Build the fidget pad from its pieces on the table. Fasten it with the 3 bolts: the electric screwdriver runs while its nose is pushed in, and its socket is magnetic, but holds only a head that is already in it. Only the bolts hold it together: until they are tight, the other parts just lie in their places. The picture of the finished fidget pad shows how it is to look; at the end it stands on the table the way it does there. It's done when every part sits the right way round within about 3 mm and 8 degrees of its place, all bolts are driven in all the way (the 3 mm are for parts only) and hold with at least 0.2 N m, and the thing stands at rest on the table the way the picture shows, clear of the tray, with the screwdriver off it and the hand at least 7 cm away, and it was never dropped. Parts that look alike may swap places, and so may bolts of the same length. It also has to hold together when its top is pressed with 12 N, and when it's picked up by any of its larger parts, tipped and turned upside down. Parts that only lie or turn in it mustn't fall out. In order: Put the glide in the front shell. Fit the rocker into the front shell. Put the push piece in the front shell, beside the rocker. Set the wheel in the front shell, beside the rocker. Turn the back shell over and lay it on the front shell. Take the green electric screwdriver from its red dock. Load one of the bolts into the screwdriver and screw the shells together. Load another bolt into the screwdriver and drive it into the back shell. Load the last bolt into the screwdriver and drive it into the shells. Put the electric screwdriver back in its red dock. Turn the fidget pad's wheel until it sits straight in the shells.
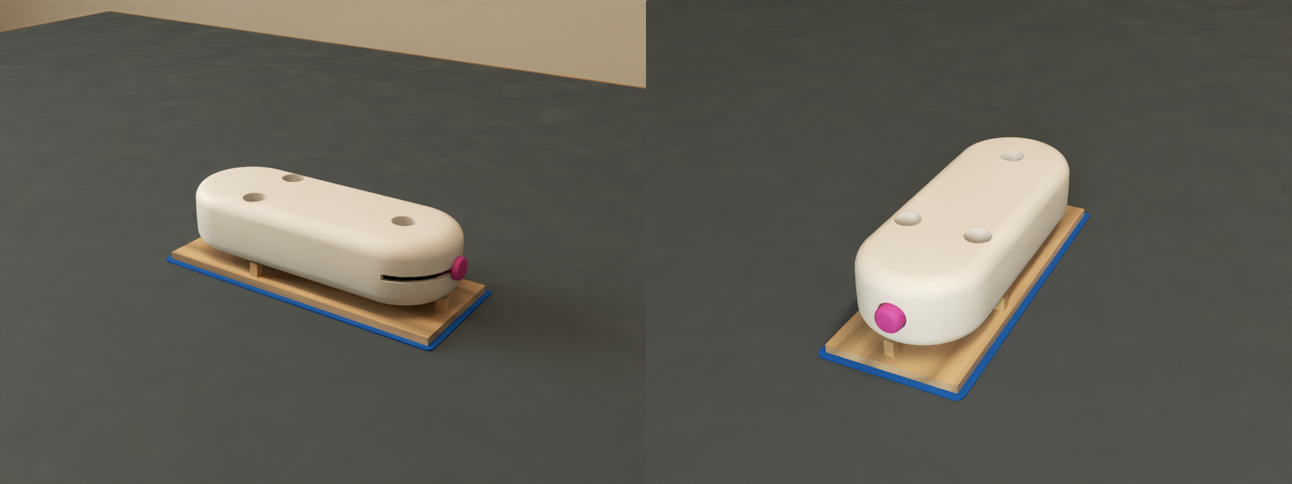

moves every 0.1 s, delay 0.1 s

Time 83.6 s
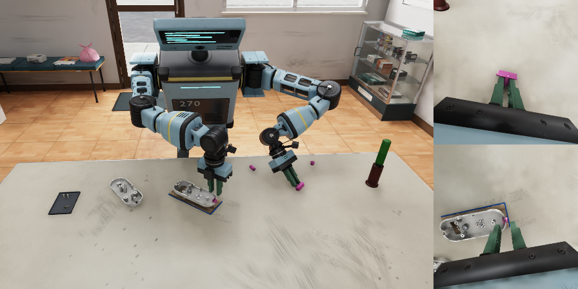C533 R501680450502600501585499448021e435622493 L581695479549570449428500431010e617626540

R493499502 L500496500
R485498505 L498491500501500502500
R473497509 L491489501505500505500
R464496511 L482490501509500509500
R459495513 L472495501514500513500
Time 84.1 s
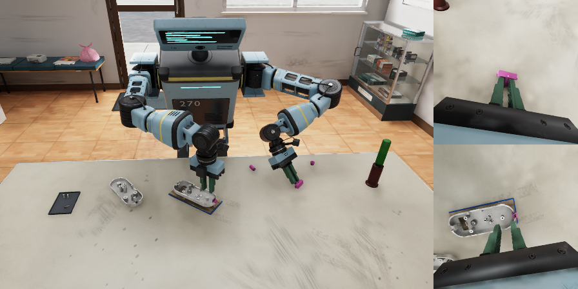C533 R492679453502600501585499448021e427622492 L579692480546575452428500431010e617624541

R457495514 L465500502518500517500
R456495514 L460502503520500520500e490493484
R456495514 L459502503521500521500
R456494515 L459500503521500521500
R456493516 L458500505521500521500
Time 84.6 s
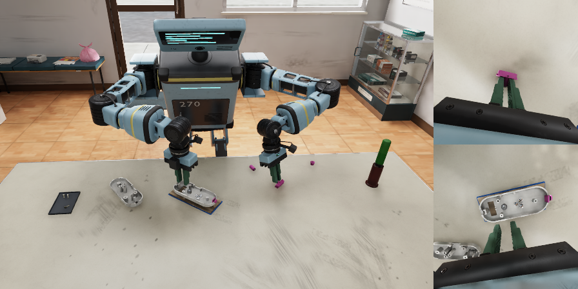C533 R469676460502600501585498448021e401621494 L559692481517597483428500431010e613621533

R456493515 L458501507521500520500
R456492514 L459500507521500520500e485507484
R455493513 L459500505521500521500
R454495513 L458499503520499521500
R454497515 L457499504521500520500
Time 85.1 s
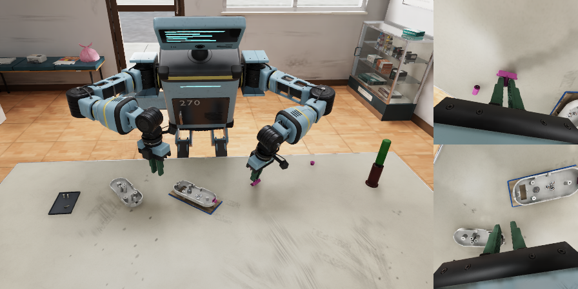C533 R445672468502600501585498448021e377618503 L537692484480595522428500431010e605625525

R456494515 L457495503520500520500
R459494513 L458494503520500520500
R464494511 L461493503520500520500e475522485
R474497508e482497519 L465494502518500518500
R484499505 L472498501515499515500e478520491
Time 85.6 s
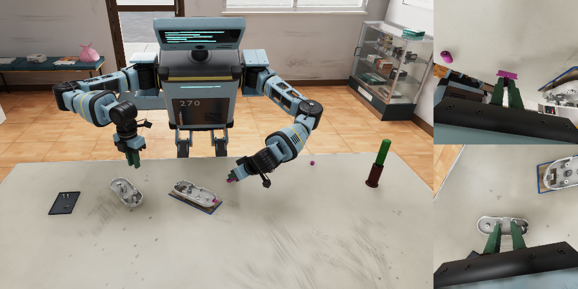C533 R423670475502600501585498448021e359618517 L515689486449568553428500431010e592636516

R493500502e495498505 L482504500510499510500
L492510502506500505500
L497505500
L499506501
L500504501500500500500
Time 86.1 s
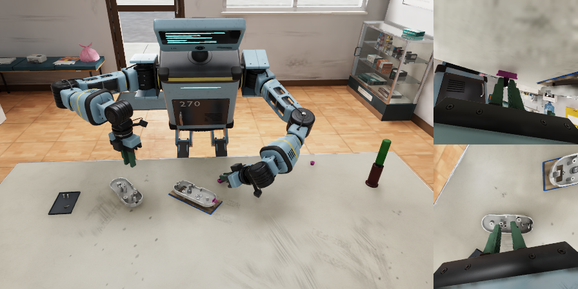C533 R421670476502600501585499448021e356617521 L508691486441553561428500431010e585644513

R500500500
hold
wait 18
L500501500
hold
L501502500
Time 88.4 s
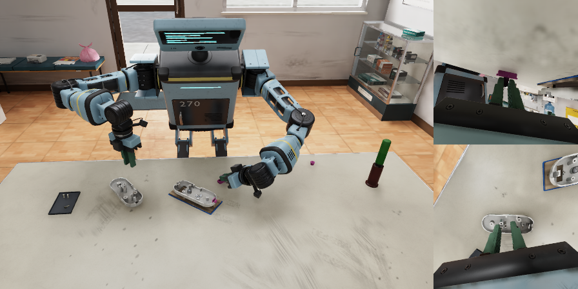C533 R421670476502600501585499448021e356617520 L508692486441553561428500431010e584645513

hold
hold
hold
hold
hold
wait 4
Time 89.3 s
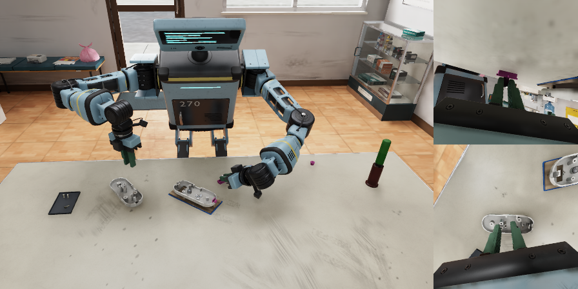C533 R421670476502600501585499448021e356617520 L508692486441553561428500431010e584645513

L500501500500500500515
L500501500500500500512
hold
hold
hold
hold
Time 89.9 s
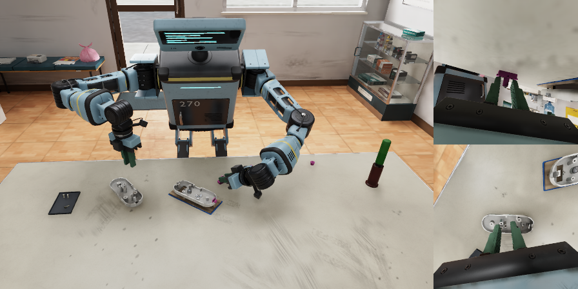C533 R421670476502600501585499448021e356617520 L508692486441553561428500431022e584645513

hold
L501499500
L501498500
L500493500
L500488500
L500484500
L500484501
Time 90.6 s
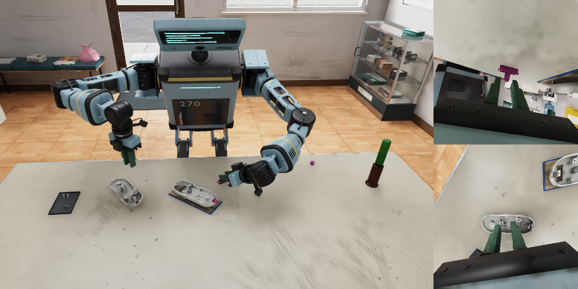C533 R421670476502600501585499448021e356617520 L508689486441553561428500431022e585644513

L499487501
L499491500
hold
L500499500
hold
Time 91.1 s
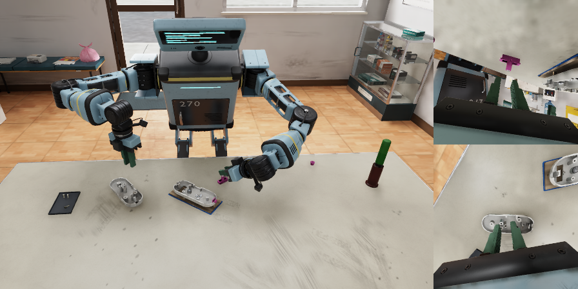C533 R421670476502600501585499448021e356617520 L508684487441553561428500431022e586642513

L500500500
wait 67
L500500500498500498506
L500500500496500496500
L500500501491501493500e504485499
L500501501486501488500
L499501500482501485500
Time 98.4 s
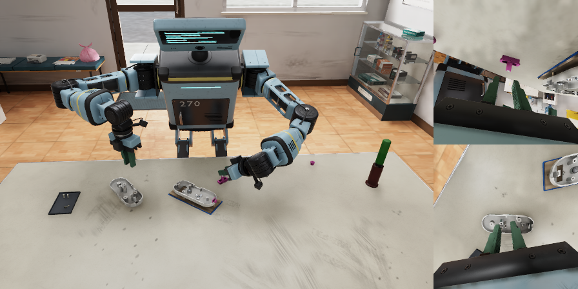C533 R421670476502600501585499448021e356617520 L508684487445560558428500431028e587639513

L499502501481502483500
L500500500480502482500
L500499500479502482500
L501498500479502482500
L501498499480502481500
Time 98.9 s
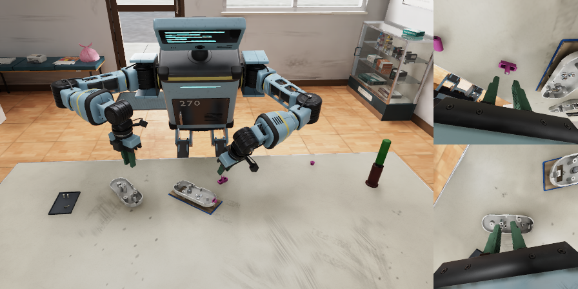C533 R421670476502600501585499448021e356617520 L508684487469590532425498434028e588626512

L501500499482502483500e485475491
L500504499484502485500
L501508499489501489500
L500512499494501494500
L500516500497501497500
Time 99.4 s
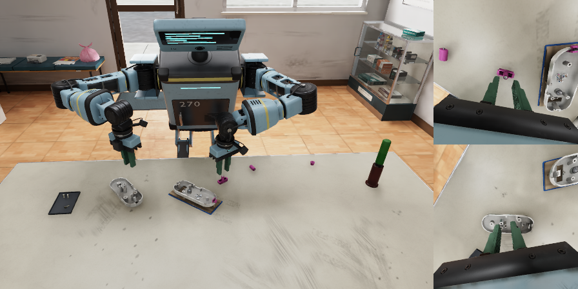C533 R421669476502600501585499448021e356618520 L508685486497600502423499437028e582615508

L499516501
L500512501
L500508500
L500505500
hold
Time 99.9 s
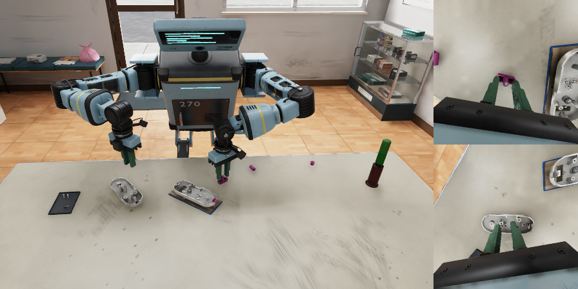C533 R421670476502600501585499448021e356618520 L508692486500600499422499437028e580618507

hold
hold
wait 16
L500500500500500500472
hold
hold
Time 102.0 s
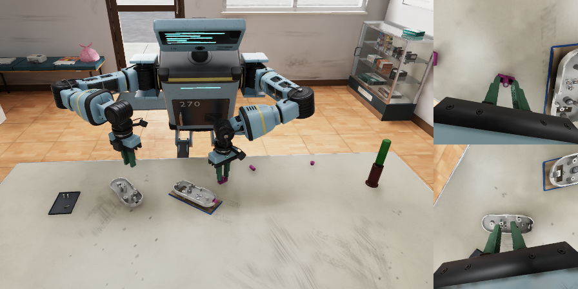C533 R421670476502600501585499448021e356618520 L508693487500600499422499437017e580619507

hold
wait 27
L500499500
L500495500
L499490499
L496483499500499500500
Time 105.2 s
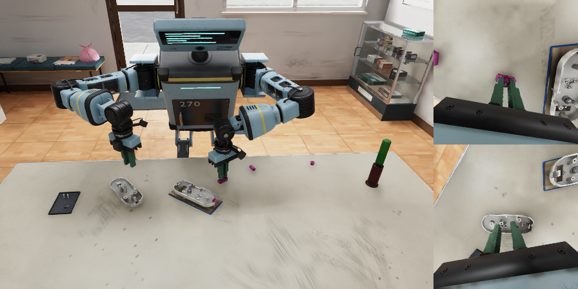C533 R421670476502600501585499448021e356618520 L508691486500600499422499437010e580618507

L491480497501497499500
L482481492501495499500e481488493
L472486487502493499500
L464492483502491499500
L458496482503489499500
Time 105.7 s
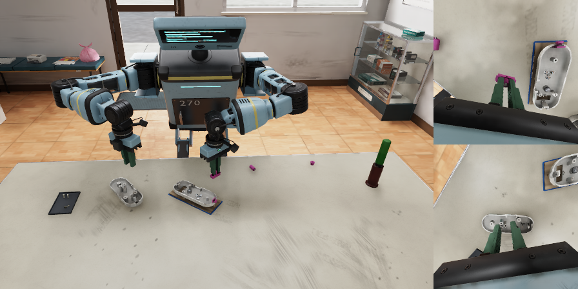C533 R421670476502600501585499448021e356617521 L498683482501600502428502431010e572614504

L456494480502488498500e449499489
L456493480502488498500
L457492480501489498500
L461494483501491499500
L471501488501493499500
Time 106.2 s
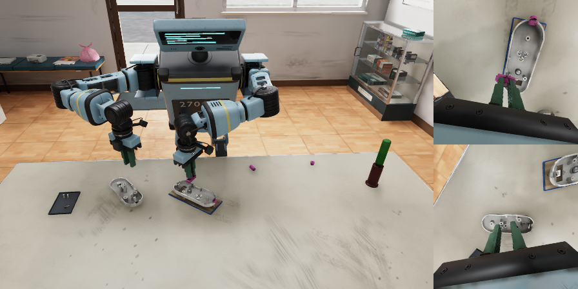C533 R421669476502600501585499448021e356618520 L473679471504600507445508417010e540615499

L483508493500495499500
L492512497
R500500500 L498514499
L501511500e500503500
L501507501
